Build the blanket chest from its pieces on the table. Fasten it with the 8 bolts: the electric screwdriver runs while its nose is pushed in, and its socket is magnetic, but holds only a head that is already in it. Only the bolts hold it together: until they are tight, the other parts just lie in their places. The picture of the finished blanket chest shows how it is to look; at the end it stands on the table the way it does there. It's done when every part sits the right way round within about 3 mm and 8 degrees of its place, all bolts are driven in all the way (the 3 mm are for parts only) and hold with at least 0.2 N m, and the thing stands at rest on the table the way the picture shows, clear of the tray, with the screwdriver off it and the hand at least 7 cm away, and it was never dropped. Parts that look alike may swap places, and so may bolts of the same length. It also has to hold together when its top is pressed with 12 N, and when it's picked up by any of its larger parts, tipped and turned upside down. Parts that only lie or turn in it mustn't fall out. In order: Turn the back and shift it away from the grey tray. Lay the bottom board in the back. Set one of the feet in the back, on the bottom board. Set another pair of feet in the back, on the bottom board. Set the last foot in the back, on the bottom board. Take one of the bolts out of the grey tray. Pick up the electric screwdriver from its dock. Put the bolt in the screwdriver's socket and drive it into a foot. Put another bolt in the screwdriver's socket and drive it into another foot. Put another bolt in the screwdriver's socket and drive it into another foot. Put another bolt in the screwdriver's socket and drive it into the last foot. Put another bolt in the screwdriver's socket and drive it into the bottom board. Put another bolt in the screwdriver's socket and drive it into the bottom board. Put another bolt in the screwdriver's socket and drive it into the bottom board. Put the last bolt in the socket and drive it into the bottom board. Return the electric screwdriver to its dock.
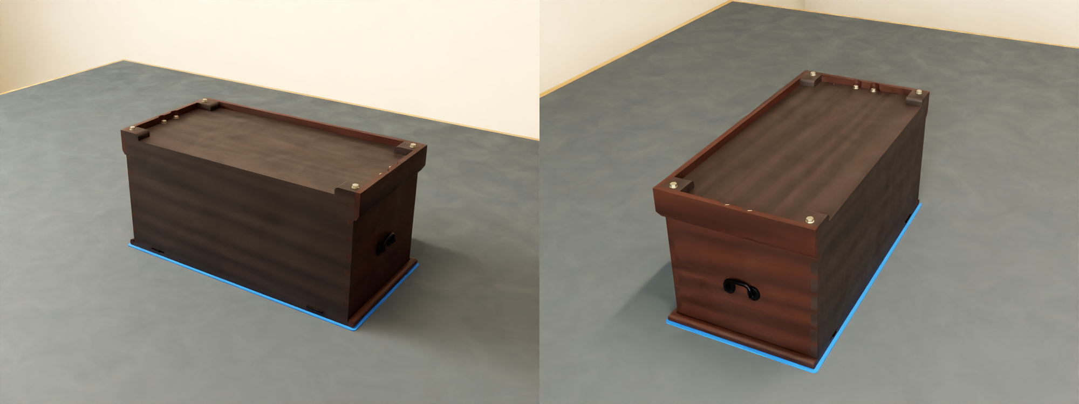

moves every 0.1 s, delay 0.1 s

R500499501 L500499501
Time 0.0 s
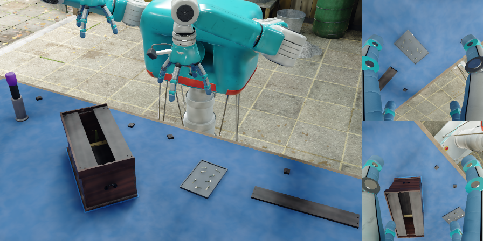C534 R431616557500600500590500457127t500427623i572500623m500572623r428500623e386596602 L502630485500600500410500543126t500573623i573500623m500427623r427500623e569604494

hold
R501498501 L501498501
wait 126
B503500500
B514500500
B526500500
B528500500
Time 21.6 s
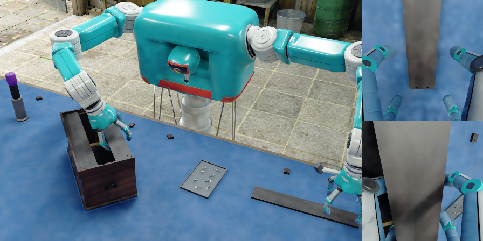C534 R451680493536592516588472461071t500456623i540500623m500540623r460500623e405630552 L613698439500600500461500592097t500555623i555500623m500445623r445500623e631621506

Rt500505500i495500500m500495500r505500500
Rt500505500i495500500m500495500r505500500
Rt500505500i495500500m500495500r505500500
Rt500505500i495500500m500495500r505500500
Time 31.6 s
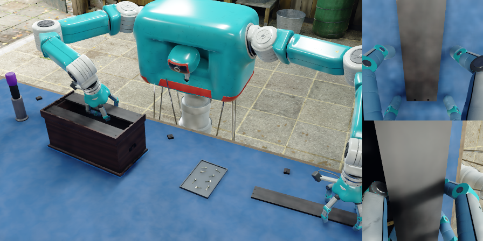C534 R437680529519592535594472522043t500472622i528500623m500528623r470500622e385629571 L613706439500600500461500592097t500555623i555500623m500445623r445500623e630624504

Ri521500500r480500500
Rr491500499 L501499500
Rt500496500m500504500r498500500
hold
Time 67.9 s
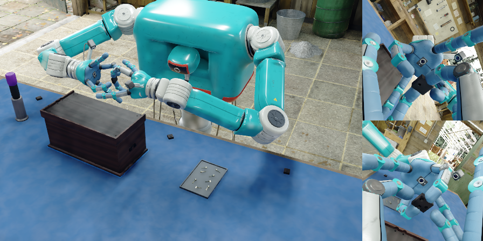C534 R452637507590500457458526413035t500476611i590500614m500524611r406500611e378657595 L449637508409499540490404475013t500514610i576500622m500487610r421500621e565664488

Rr498500498 Lr502500501
Rr498500498
Ri503500497r498500498 Lr502500501
Ri503500497r496500496
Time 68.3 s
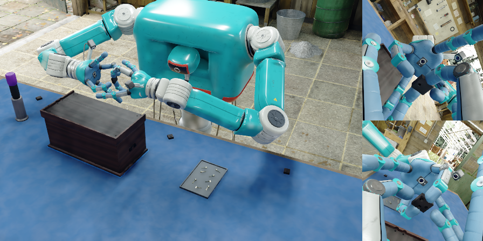C534 R452637507590500457458526413035t500476611i593500611m500524611r408500612e378657595 L449637508409499540490404475013t500514610i576500622m500487610r424500622e565664488

Ri503500497 Lm500512493
R500498501i502500498 L501498501
R498498502 L503499500
R494498504500500501500 L506499499501500498500m500512492
R489498506501500504500i504500496 L509500498502500495500
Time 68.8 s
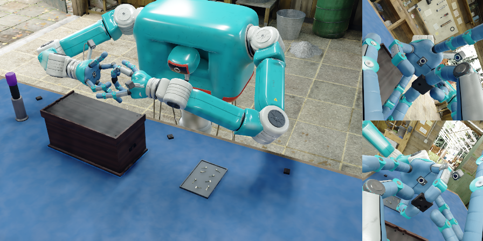C534 R451637507590500457458526413035t500476611i592500612m500524611r408500612e378657595 L450637508409499540490404475013t500514610i576500622m500487611r424500622e566665488

R485497508502500509500 L512502499502500490500
R482496510502499516500r498500498 L514505500504499483500
R482496510504498524500 L514507501506498477500
R483496510506498530500r496500496 L513511503507496471500
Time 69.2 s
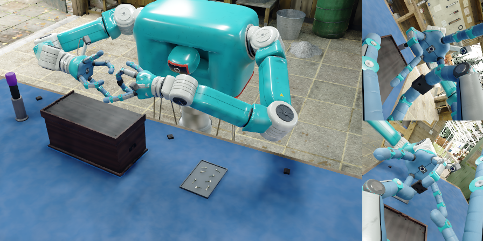C534 R445637510589514457455522413035t500476611i592500612m500524611r408500612e374649599 L454639507409512540475408471013t500514610i576500622m500487611r424500622e571657484

R484496509507497534500 L512513503508493467500
R485495508507495536500 L510513505508490465500
R487495506508494536500 L508514506506488465500
R488496506509493535500 L507515506505486466500
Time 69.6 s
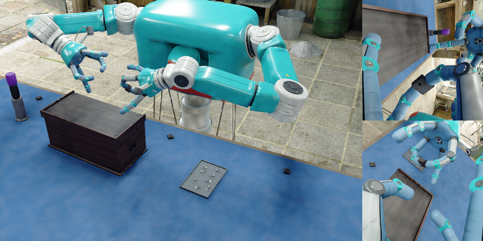C534 R436637514569564467453505412035t500476611i592500612m500524611r408500612e374623594 L460648508423554534436437455013t500514610i576500622m500487611r424500622e570630479

R489497506510492535500 L506516507504484467500
R490497506511492535500r498500498e519465472 L506517508502482467500
R491496506511492532500 L505517508500481468500
R492496505511492528500 L505519508498480470500
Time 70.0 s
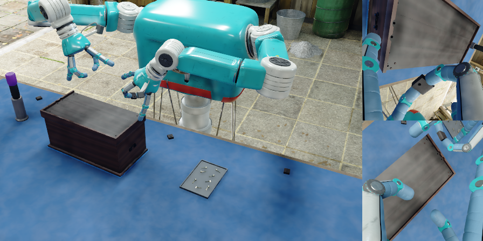C534 R431638516535592483462498408035t500476611i592500612m500524611r408500612e379612585 L463656510447582523428471438013t500514610i576500622m500487611r424500622e561619481

R494498504509493522500r498500498 L504520507496480473500
R496499503506495515500e512487488 L503520506495482477500
R497499502504498509500e507487495 L502518506496486482500
L502516505497491488500
